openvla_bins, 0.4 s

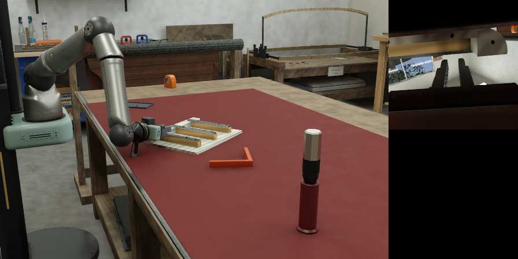R -103 -4 1609, 56 -9 82, -82 -15 55, 18. Base. Camera 496, -2 -96 -28

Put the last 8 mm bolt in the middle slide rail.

126 121 132 124 119 127 42 128 128 128
